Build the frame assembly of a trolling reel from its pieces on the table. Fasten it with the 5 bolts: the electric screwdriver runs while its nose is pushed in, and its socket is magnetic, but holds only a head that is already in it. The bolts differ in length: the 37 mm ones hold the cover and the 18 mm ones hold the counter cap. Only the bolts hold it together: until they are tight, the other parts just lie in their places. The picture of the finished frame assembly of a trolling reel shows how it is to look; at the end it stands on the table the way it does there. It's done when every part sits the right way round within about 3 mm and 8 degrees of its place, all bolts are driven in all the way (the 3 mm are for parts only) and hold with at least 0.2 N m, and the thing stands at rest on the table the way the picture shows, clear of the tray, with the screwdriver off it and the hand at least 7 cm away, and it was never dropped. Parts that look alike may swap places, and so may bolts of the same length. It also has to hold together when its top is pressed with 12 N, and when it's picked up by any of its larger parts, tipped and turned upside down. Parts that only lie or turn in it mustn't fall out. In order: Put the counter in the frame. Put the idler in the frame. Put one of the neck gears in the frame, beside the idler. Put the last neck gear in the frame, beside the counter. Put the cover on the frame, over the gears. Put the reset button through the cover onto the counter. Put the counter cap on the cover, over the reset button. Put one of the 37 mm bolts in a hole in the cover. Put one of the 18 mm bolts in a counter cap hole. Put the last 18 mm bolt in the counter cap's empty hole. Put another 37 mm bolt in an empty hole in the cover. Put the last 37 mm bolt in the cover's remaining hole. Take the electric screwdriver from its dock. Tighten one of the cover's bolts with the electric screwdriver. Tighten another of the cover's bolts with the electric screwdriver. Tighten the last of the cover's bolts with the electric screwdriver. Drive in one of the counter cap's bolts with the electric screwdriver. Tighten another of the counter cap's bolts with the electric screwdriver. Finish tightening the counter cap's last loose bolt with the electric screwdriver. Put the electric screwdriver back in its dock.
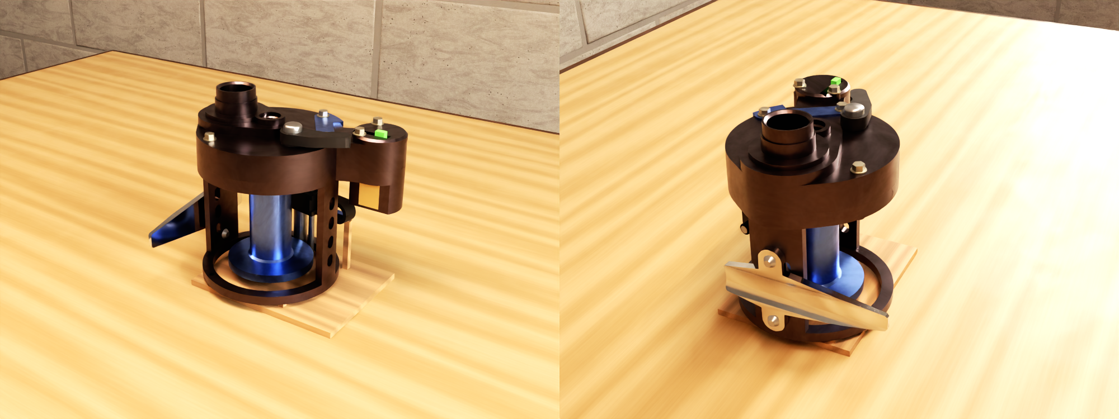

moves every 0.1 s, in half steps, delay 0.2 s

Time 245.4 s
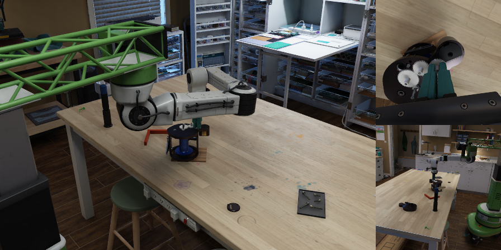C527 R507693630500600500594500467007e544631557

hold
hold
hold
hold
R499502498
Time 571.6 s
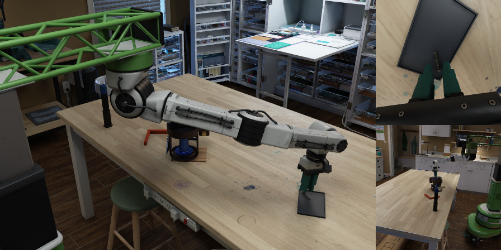C527 R606719545487599495407486467020e544635511

R500498500
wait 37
R500500500500500500503
R500506500
R500514500
R500522500500500500495
R500524500
R498516501
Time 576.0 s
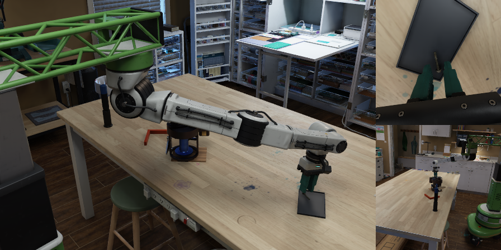C527 R606720545487599495407486467023e544636512

R498506501500498500505
hold
hold
hold
hold
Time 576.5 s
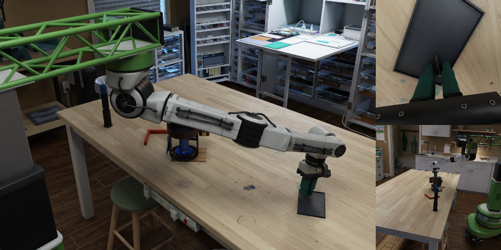C527 R606724546487599495407486466018e544638513

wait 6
R500500500
R498502501
R498504501
R500504500
R500504500
R497504499
hold
R499502498
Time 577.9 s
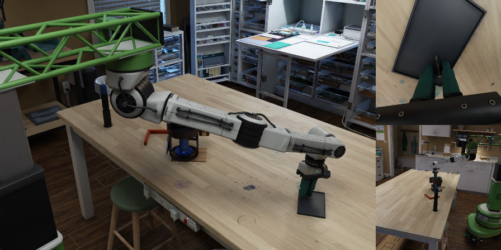C527 R606725546487599495407486466018e544639514

hold
R500500500
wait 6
R500500500500500500496
hold
R502498499
hold
R500500500500500500497
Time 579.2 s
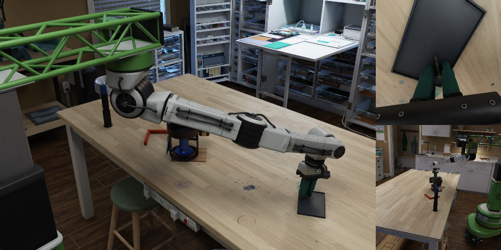C527 R606725546487599495407486466015e544639514

hold
R500500500500500500497
hold
hold
hold
hold
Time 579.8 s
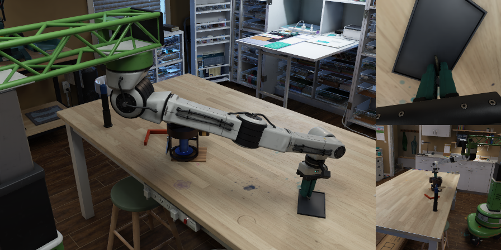C527 R606725546487599495407486466011e544639514

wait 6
R497496499
R499490498
R504486495503502496500
R508484493504502491500
R510490490506502485500
R512500489506502483500
R509510491506502485500
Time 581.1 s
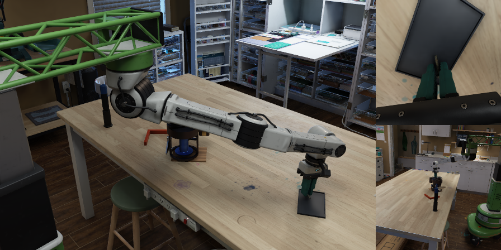C527 R607723545490599496406489466011e544637510

R506514494502500492500
R502512499
hold
hold
hold
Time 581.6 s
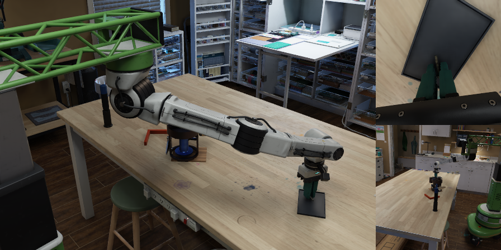C527 R609725543500600500406500467011e542638503

hold
hold
R500500500500500500507
hold
hold
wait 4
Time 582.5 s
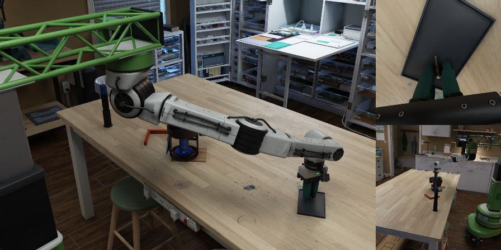C527 R609725543500600500406500467018e542638504

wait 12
R499498498496500497500
R499496498491500496500
R499496498483500494500
R500494500477500492500
R500490500471500489500
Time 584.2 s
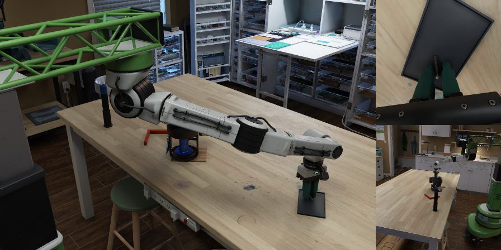C527 R609725543502600495406500467018e542637503

R499488498464500488504
R499486498460500486500
R498484501458500486500
R500482500458500486500
R501484502457500485500
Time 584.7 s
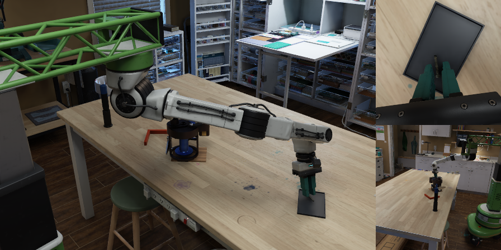C527 R608722542512593466406501467020e546631512

R500482500457500485500
R497482504458500486500
R497486504460500486500
R497490504463500486503
R498494501469500490500
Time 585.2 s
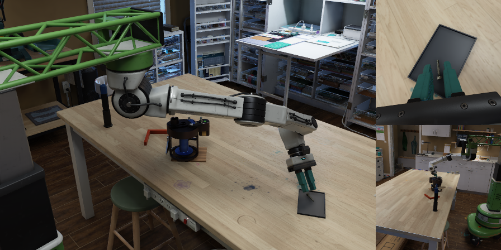C527 R608718543523572435406500467022e547629530

R498494501476500493500
R498500501484500495500
R499502503491500496503
R500502500495500498496
hold
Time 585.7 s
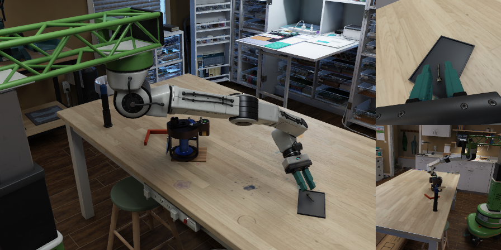C527 R608717543528554421406500467025e544635544

R499500498500500500500
R500498500502500499497
hold
R500500500500500500500
hold
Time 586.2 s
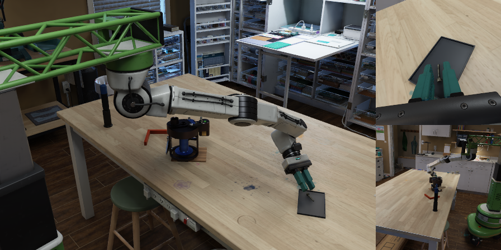C527 R608717543528553420406500467020e543636545

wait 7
R500500500
R500506500500502500500
R501514502
R502520504500504500500
R503518501500506500500
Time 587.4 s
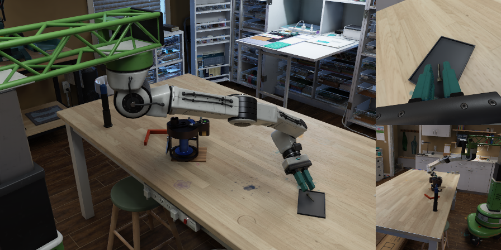C527 R608718543528553420406500467020e543637546

R502514499
R502504499
hold
hold
hold
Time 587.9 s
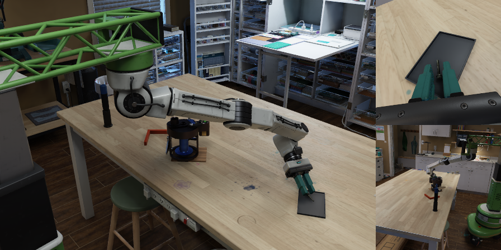C527 R609722543525553419405500470020e540642550

hold
R500502500
R500504500
R500506500
R500504500
R499504498
R499504498
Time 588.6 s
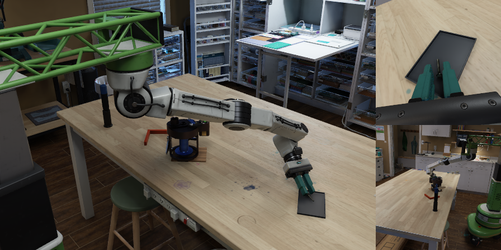C527 R609722544525553419405500470020e540643551

hold
R500500500
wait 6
R500500500500500500480
R500498500
hold
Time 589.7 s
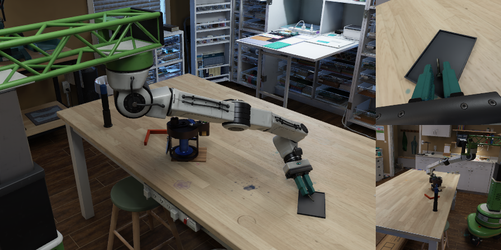C527 R609723543525553419405500470020e539644552

hold
hold
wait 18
R499496498
R499490498
R495480503
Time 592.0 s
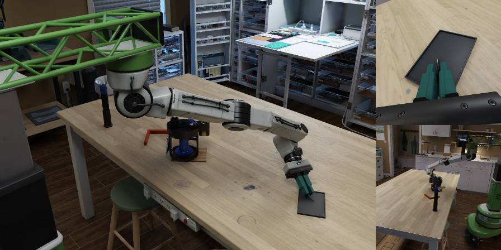C527 R609723544525553419405500470011e539643552

R487472509502498504500
R473464517504496507500
R459456520506496511500
R441452530510494515500
R430448539512494518500
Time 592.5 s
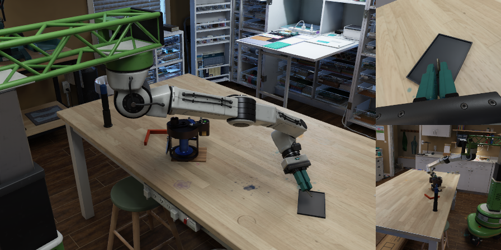C527 R606717545526555420405498468011e543636546

R421446544513492520500
R415448545513490520500
R412448547516490521500
R412450548516490521500
R413448550516490521500
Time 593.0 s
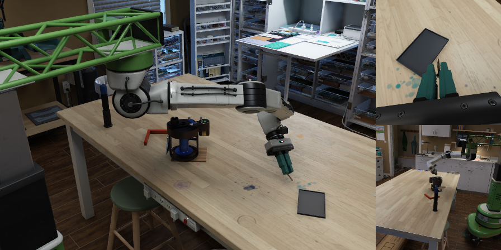C527 R588704555523566429409489460011e548618534

R412448548515488519500
R412448547515488519500
R410450548517486518500
R411452549517486518500e496462497
R412450548517486518500e496454505
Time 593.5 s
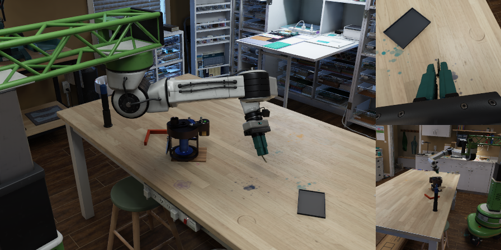C527 R566691567518579441417481449011e548607528

R412448548517486518500
R413448550517486518500
R414452552518486515500
R414452552518484515500
R412456551518484515500
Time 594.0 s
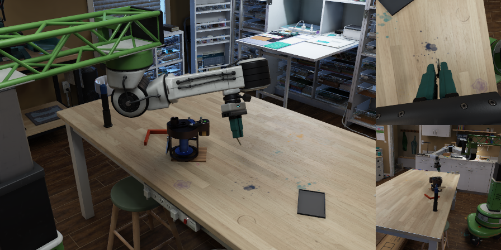C527 R543678579512589456428477435011e547598528

R410462552519484514500
R408470553519482514500
R408478553520482512500
R407488556520482512500
R406494557521482513500
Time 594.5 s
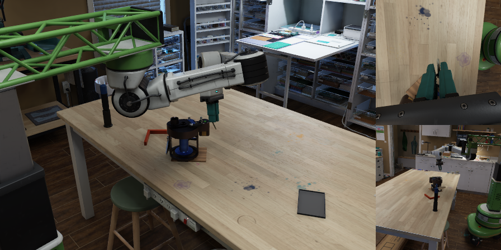C527 R520667593506596472441481421011e547595534

R406498557523480512500
R406500557522480511500e492524555
R413508550521482509500
R423520543517486506500
R442528532515490506500
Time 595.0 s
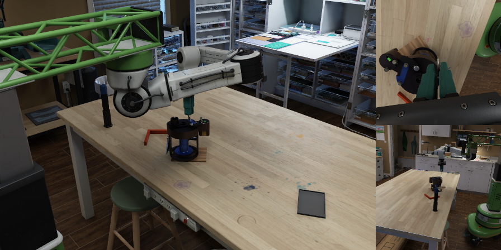C527 R496666607500600491457492410011e545599547

R457536521509492504500
R476536511506494503500
R489532504
R496522500
hold
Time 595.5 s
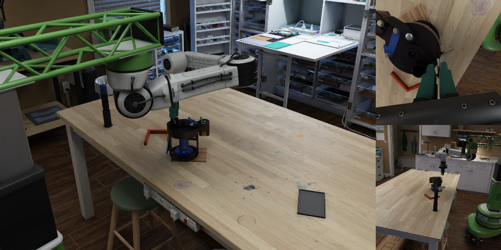C527 R482673615495600502466500406011e543605556

hold
hold
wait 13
R500502500
R503508501
R503512501
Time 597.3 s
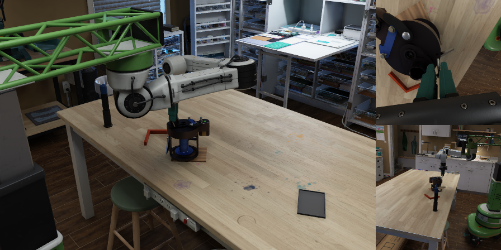C527 R481676615495600503466501406011e543607557

R503512501
R503510501
R503510501
R502508499
R502506499497500499500
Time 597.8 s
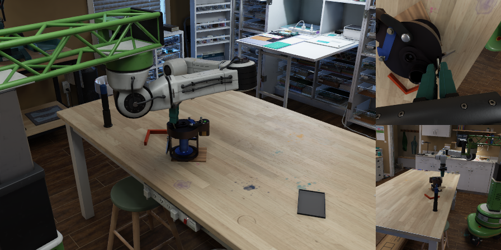C527 R482679615495600503466501406011e543609556

R500504500
R500504500500500500500
R500504500
hold
R498502501
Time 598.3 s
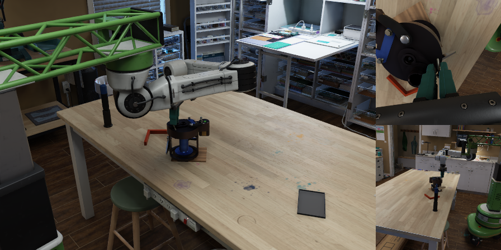C527 R482681615495600502466500406011e543610557

R497502499
hold
R498498501
R498498501502500504500
R502498499505500513500
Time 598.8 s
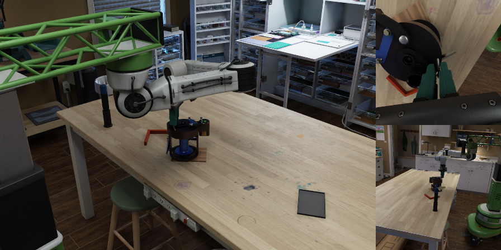C527 R482681615495600502466500406011e543610557

R504500498507500521500
R505502497508500523500
R504502498507500521500
R504502498507500521500
R504502498509500520500
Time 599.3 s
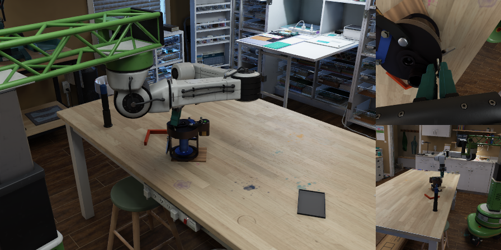C527 R483681615482598507466500406011e545615549

R505502497509500520500
R505502497507500521500
R505502497506500519500
R505502497506500519500
R504504498505500513500
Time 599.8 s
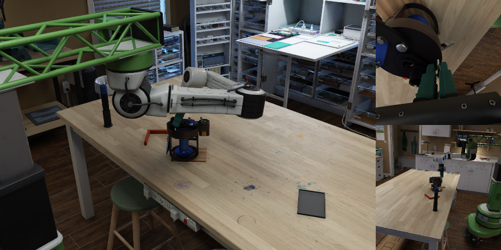C527 R484682614464592513466500406011e547625536

R502506499
R500508500
R500508500
R500510500
R499510498
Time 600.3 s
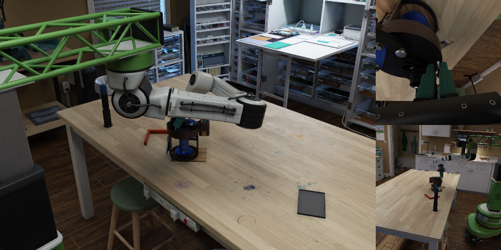C527 R485683614457589516466500406011e546631531

R499510498
R500508500
R500510500
R500510500
R500506500
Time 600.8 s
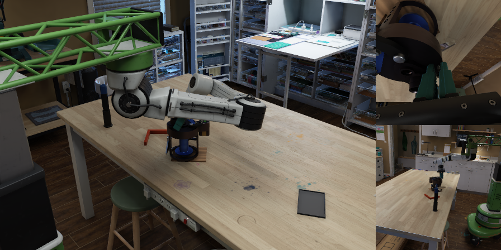C527 R485686614457589516466500406011e546632531

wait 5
R500500500500500500514
R500500500500500500505
hold
hold
hold
